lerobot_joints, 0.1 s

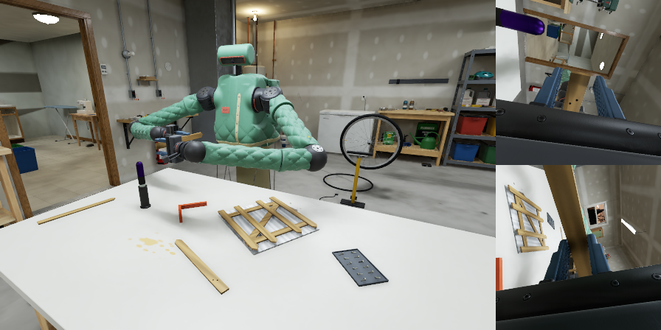R joints 51 56 -67 131 -37 22 15, 552 -12 300, 0 100 0, 0 0 100, 26. L joints 56 44 -62 105 -34 39 14, 748 8 298, -2 -100 -1, 0 -1 100, 46. Torso joints 678. Base. Camera 1442 838 539, -83 -47 -31, -49 87 0
{"right_j1.pos": 50.8, "right_j2.pos": 56.2, "right_j3.pos": -66.8, "right_j4.pos": 130.9, "right_j5.pos": -36.7, "right_j6.pos": 21.7, "right_j7.pos": 14.8, "right_grip.pos": 23, "left_j1.pos": 55.8, "left_j2.pos": 44.0, "left_j3.pos": -62.2, "left_j4.pos": 105.0, "left_j5.pos": -34.3, "left_j6.pos": 38.6, "left_j7.pos": 13.8, "left_grip.pos": 42, "t1.pos": 678.0, "forward.pos": 0.0, "left.pos": 0.0, "turn_left.pos": 0.0}

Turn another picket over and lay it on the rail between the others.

{"right_j1.pos": 50.8, "right_j2.pos": 56.2, "right_j3.pos": -66.7, "right_j4.pos": 130.9, "right_j5.pos": -36.7, "right_j6.pos": 21.7, "right_j7.pos": 14.7, "right_grip.pos": 0, "left_j1.pos": 55.9, "left_j2.pos": 43.8, "left_j3.pos": -62.3, "left_j4.pos": 105.0, "left_j5.pos": -34.5, "left_j6.pos": 38.4, "left_j7.pos": 14.0, "left_grip.pos": 42, "t1.pos": 678.0, "forward.pos": 0.1, "left.pos": -0.2, "turn_left.pos": 0.0}
